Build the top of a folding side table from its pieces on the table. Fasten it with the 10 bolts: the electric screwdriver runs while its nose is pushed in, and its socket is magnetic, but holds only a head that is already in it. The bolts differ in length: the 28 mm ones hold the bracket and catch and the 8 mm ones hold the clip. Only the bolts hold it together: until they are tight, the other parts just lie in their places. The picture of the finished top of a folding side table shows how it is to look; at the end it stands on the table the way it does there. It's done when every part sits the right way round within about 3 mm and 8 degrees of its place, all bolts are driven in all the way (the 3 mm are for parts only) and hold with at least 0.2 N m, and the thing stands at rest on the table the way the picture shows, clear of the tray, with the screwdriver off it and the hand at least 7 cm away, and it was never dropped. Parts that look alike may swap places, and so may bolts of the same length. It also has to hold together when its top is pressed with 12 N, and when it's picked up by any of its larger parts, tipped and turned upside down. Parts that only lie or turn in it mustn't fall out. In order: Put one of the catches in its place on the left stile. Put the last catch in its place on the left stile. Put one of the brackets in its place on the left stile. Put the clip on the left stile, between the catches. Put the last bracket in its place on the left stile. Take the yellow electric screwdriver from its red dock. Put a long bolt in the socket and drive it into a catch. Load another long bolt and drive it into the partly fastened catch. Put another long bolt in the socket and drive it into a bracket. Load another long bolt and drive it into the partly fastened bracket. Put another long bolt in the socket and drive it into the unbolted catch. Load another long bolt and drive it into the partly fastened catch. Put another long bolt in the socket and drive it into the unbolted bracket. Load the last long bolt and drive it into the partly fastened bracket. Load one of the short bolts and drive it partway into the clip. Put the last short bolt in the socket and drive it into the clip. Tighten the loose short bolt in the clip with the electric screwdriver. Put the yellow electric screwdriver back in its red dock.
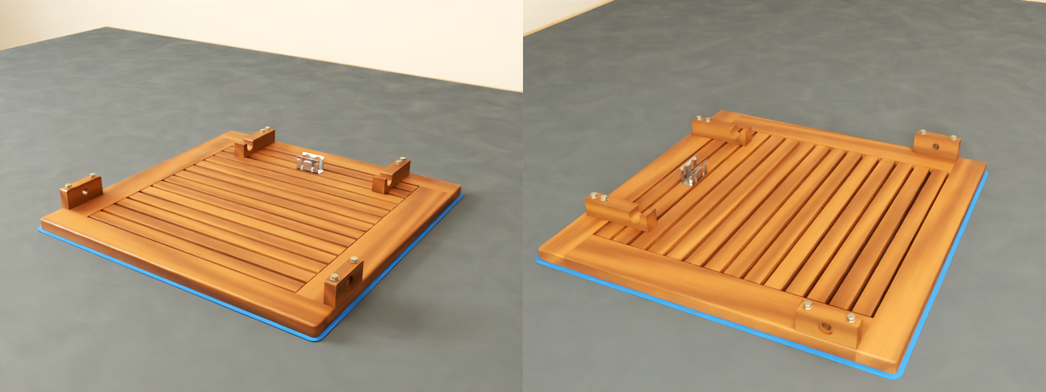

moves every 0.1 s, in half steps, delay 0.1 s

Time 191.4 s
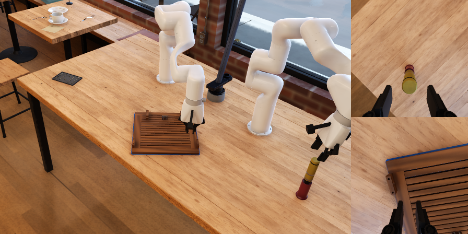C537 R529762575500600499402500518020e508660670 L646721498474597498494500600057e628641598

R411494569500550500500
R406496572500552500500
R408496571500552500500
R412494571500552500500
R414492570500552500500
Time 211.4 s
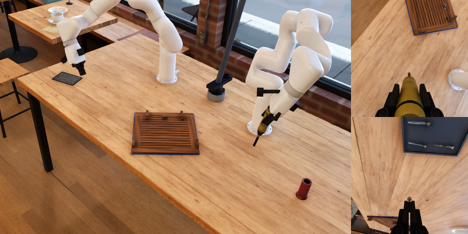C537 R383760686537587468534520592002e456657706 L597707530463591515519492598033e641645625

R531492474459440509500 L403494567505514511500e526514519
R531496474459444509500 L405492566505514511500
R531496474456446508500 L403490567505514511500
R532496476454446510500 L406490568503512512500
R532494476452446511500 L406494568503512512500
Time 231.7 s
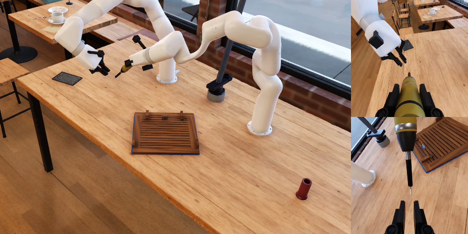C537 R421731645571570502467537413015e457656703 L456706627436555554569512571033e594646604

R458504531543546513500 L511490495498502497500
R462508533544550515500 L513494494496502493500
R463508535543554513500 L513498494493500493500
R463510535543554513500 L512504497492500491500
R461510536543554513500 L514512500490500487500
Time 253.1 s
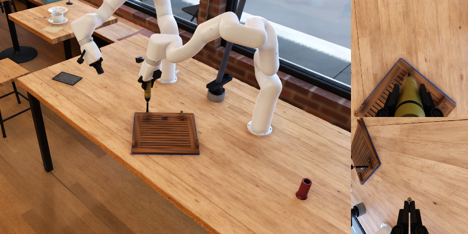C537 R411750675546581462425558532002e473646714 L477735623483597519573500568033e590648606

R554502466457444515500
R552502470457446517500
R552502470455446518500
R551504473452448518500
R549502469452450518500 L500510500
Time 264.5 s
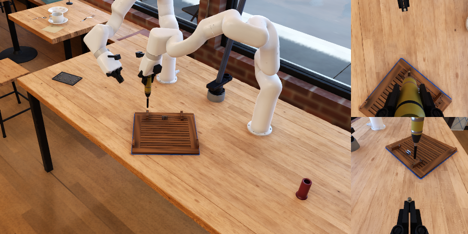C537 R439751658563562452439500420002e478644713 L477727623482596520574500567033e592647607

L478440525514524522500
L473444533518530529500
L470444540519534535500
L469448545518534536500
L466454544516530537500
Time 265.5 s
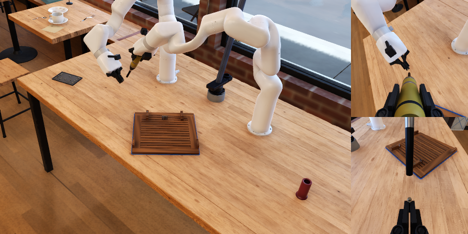C537 R439751658563562452439500420002e478644713 L463707641458574552590528533033e592647605

hold
hold
hold
hold
hold
hold
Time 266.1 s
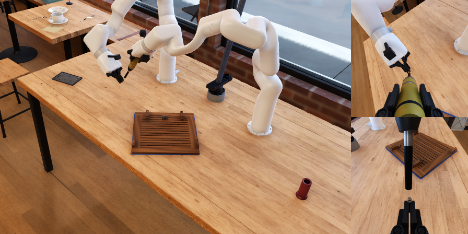C537 R439751658563562452439500420002e478644713 L461709642457573553590530533033e591648605

hold
L500498500501500502500
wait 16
R500498500
R503492498
R507486496
R510486496
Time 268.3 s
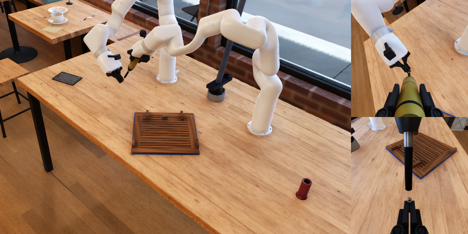C537 R439750658563561452439500421002e479644713 L461709642456573553590530533033e591648605

R508488497
R506490499
R503492498
R503494498
R501494497
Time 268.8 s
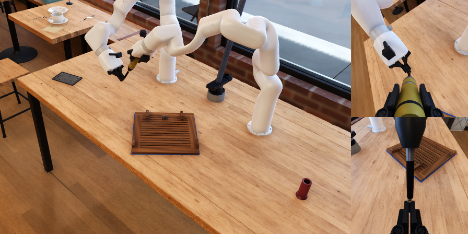C537 R441747657563562452439500420002e482643713 L461709642456573553590530533033e591648605

R501494497
R502494496
R503496498 L500502500
hold
hold
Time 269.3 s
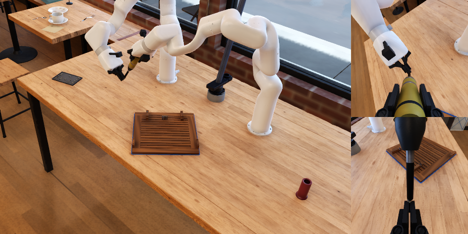C537 R441746657563562452439500421002e483643714 L461709642456573553590530533033e591648605

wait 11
R500500500
R499502498
hold
hold
R502496499
R502494499
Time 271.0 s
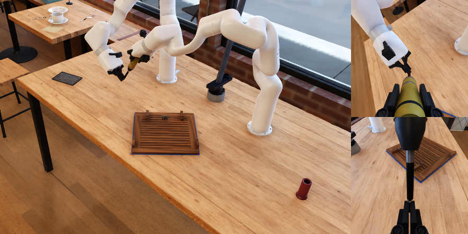C537 R441747657563562453439500420002e482643713 L461709642456573553590530533033e591648605

R503492498
R503492498
R503494498
hold
hold
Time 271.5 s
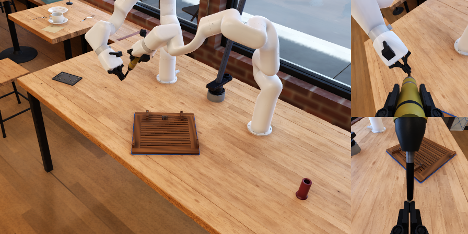C537 R441746657562562453439500421002e483643714 L461709642456572553590530533033e591648605

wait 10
R502498499
R498502501
R498504501
hold
R500496500
R501494497
R502492496
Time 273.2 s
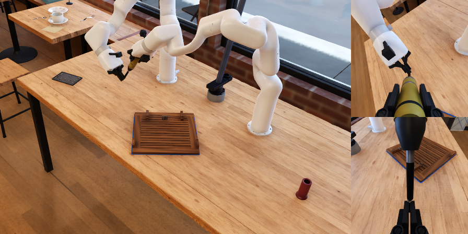C537 R441746657563562453439500420002e482643713 L461709642456572553590530533033e591648605

R504492495
R505492497
hold
hold
hold
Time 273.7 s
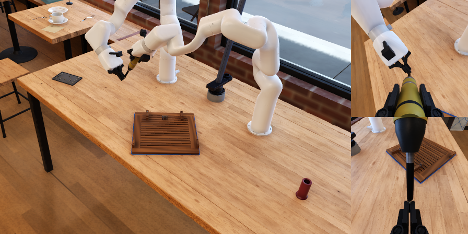C537 R442746657562562453439500421002e483643714 L461709642456572553590530533033e591648605

hold
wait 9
R498502501
R495508503
R491514505
R490516506
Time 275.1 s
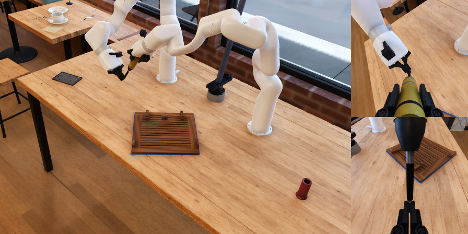C537 R441746657563562453440500420002e482643713 L461709642456572553590530533033e591648605

R491514508
R494510506
R497506502
R500504500
hold
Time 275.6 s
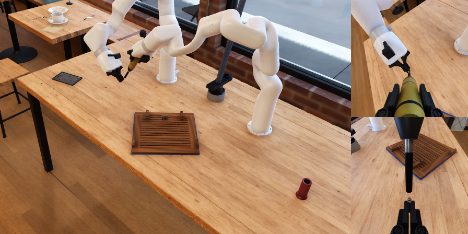C537 R439749658563561452439500420002e479644713 L461710642457573553590530533033e591648605

hold
hold
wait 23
R503500501497508502500
R506498501490522506500
R506498501486532511500
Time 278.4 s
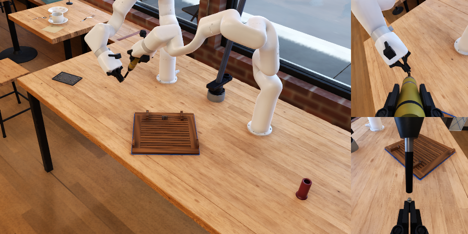C537 R440750658561561449437499423002e480644713 L461710642456573553590530533033e591648605

R504496502485534514500
R506494501487526510500
R506490499491514505500
R505490497
R503490498
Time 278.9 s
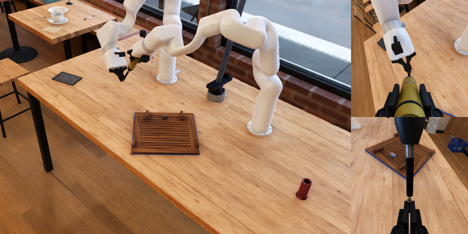C537 R441748658543559432423486438002e493641716 L461710642456573553590530533033e591648605

R503494498
R503494498
R503496498
R502494496
R502496496500500500500
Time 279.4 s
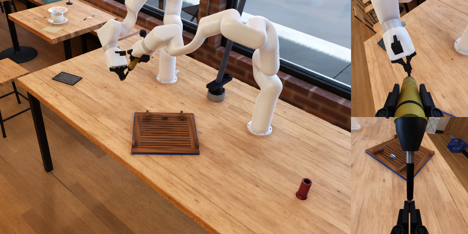C537 R442746658543559432423486438002e495641717 L461709642456573553590530533033e591648605

hold
R502498499
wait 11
R500500500
R499502498
hold
hold
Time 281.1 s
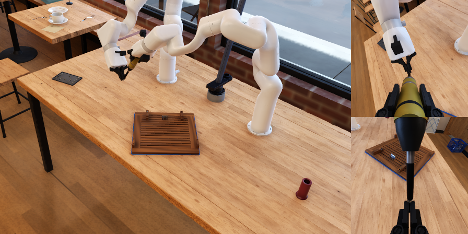C537 R442746657543559432423486438002e495641717 L461709642456573553590530533033e591648605

hold
R502494499
hold
R502492496
hold
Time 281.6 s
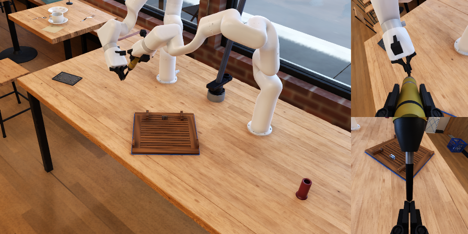C537 R442746657543560432422486438002e495641717 L461709642456572553590530533033e591648605

hold
hold
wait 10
L498504501503492498500
L497504502509480492500
L497506502511478491500
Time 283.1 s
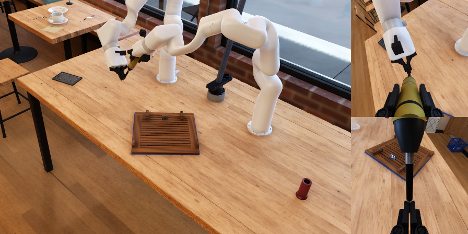C537 R442746657543560432422486438002e496641717 L461709642455572553589528536033e591647605

L498506501507486496500
L501506502499502503500
L501504502491520508500
L499504503486532511500
L499506503484536512500
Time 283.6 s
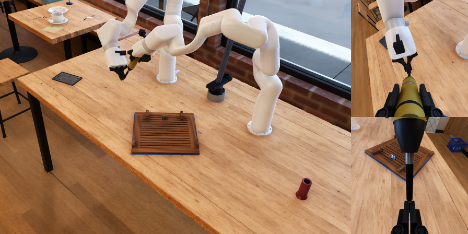C537 R442746657543560432422486439001e496641717 L461709642456572553589529535033e592647606

L499506503486528511500
R502498499
hold
hold
hold
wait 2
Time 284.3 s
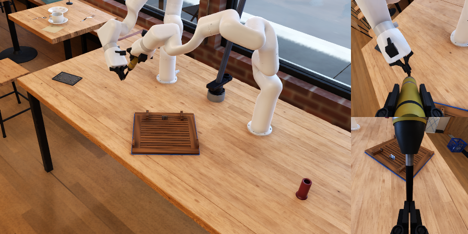C537 R442746657543560432422486438002e496641717 L461709642460574554591536519033e589648605

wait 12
R502500499500500500514
R502500499500500500508
hold
R503498501499500498500
hold
R495494508
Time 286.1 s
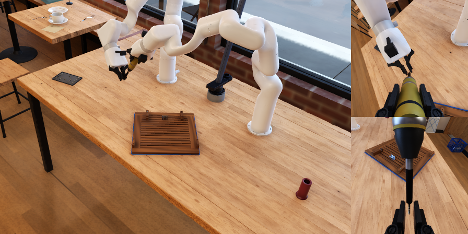C537 R442746657543560432423486438014e496641717 L461710642460574554591536519033e589648605

R489486516
R473476533503502501500 L505492497
R460468546506502499506 L509486492500502500500
R437472553515508498500 L517488485496502493500
R418486553526514493500 L523498476489500486500
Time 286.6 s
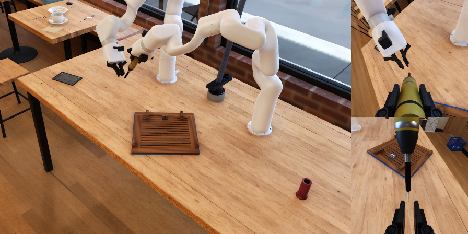C537 R437741663542561433422487439014e497641718 L462709642460574554592536518033e590648605

R403498548535520492500 L533512470484500477500
R399508541538524493500 L537522465478500471500
R398512540539526495500 L540530459475500466500
R394514545540528496500 L542532453472500463500
R395514544539528499500 L537534458476500468500
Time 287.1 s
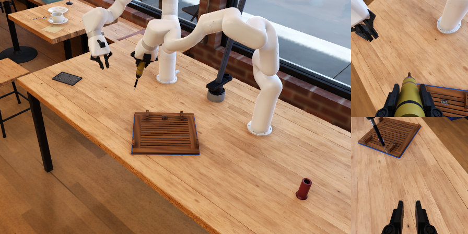C537 R413741675535576446412508454020e485642717 L470712634477589541597518514033e590648605

R398518544539530499500 L528534466480500475500
R400522543538530500500 L520538478487502482500
R401526542536532501500 L512544488492502491500
R403530537535532504500 L505538497497500495500
R403536537535534507500e444528493 L502530499
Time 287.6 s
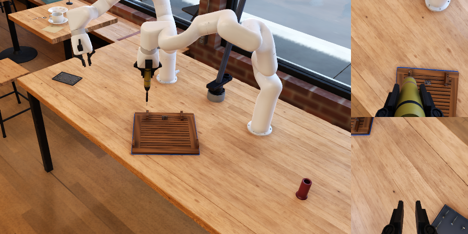C537 R387746687525591466403520484020e470647715 L477722626496596526599501512033e585651605

R403538537534534509500 L501514497
R402538539532536511500
R403538537531534512500
R405540540531534512500
R418544534526530512500
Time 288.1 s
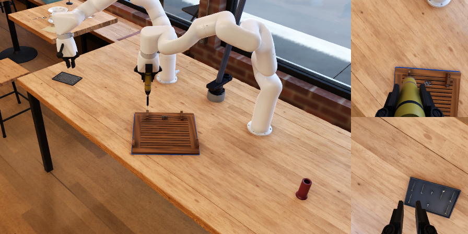C537 R362755697511599489403513520020e455657712 L477727626497597526599500513033e584651605

R431548526522524512500
R453554520515516509500
R472560512509510506500
R490554506
R497540502
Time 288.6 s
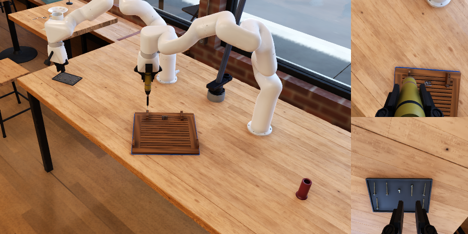C537 R346768704503600504408501540020e444668707 L477727626497597526599500513033e584651605

R498518501
hold
hold
hold
hold
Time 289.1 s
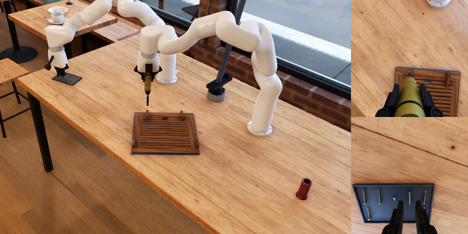C537 R346773704502600505408500540020e442670707 L477726626497597526599500513033e584651605

hold
hold
hold
hold
hold
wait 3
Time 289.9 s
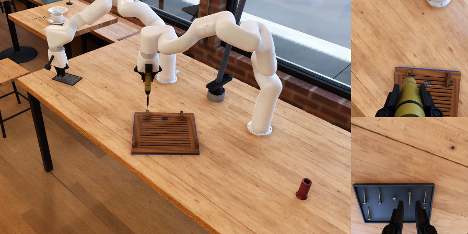C537 R346773704502600505408500540020e442670707 L477727626497597526599500513033e584651605

hold
hold
hold
hold
hold
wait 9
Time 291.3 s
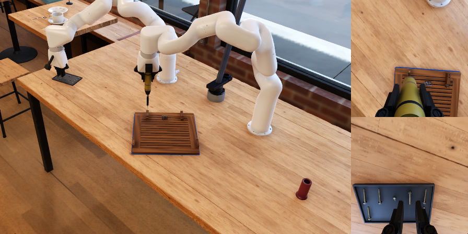C537 R346773704502600505408500540020e442670707 L477726626497597526599500513033e584651605

hold
hold
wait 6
L499498498
L499500498
L498502497
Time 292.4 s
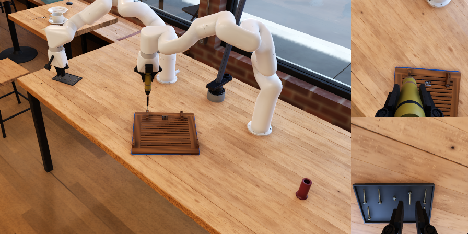C537 R346773704502600505408500540020e442670707 L477726626497597526599500513033e584651605

L499504498
L499504498
L500504500
L500504500
L502506499
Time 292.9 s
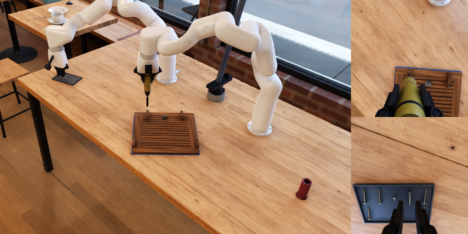C537 R346773704502600505408500540020e442670707 L477728626497597526599500513033e584651605

L502504499
hold
hold
hold
hold
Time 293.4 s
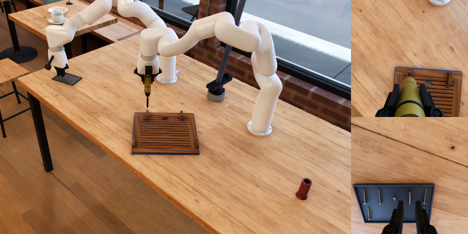C537 R346773704502600505408500540020e442670707 L477729625497597526599500513033e584651605

hold
hold
hold
hold
hold
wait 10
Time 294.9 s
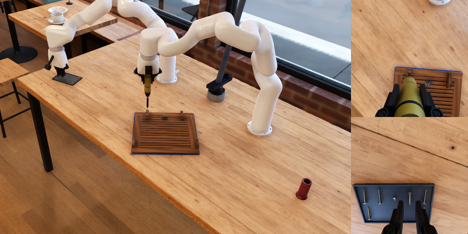C537 R346773704502600505408500540020e442670707 L477729625497597526599500513033e584651605

hold
hold
hold
hold
hold
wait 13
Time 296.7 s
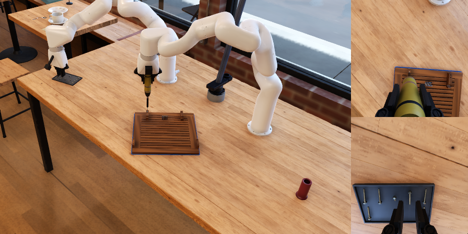C537 R346773704502600505408500540020e442670707 L477729625497597526599500513033e584651605

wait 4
R500502500500500500492 L500500500
R500508500 L500506500
R500516500 L500514500
R500518500 L500516500
R500516500 L498512501
